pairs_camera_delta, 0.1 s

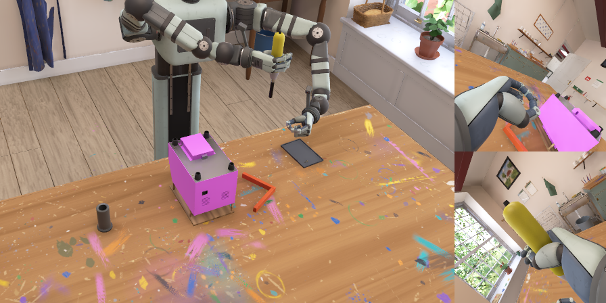R 190 -289 1544, 94 -20 29, 35 61 -71, 0, tips 12 48 97, 18 37 103, 4 32 100, -10 37 100. L 203 -77 1716, -93 23 -27, -36 -61 71, 0, tips 16 -34 90, 17 -45 91, 5 -37 53, -8 -36 47. Base. Camera 1218, 7 -77 -63

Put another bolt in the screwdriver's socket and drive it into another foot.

R: position x=+0 y=-1 z=+0 rotation rx=-0.2 ry=-0.2 rz=+0.2 grip=+1 thumb thumb_x=+5 thumb_y=+14 thumb_z=-8 index index_x=-2 index_y=-14 index_z=-8 middle middle_x=+0 middle_y=-1 middle_z=-1 ring ring_x=+1 ring_y=-2 ring_z=+0 | L: position x=-3 y=+0 z=-5 rotation rx=-0.8 ry=-3.1 rz=+0.2 grip=+1 thumb thumb_x=+1 thumb_y=-5 thumb_z=-3 index index_x=+0 index_y=+5 index_z=-3 middle middle_x=+0 middle_y=+0 middle_z=+1 ring ring_x=+0 ring_y=+0 ring_z=+0 | base forward=+0 left=+0 turn_left=+0.0
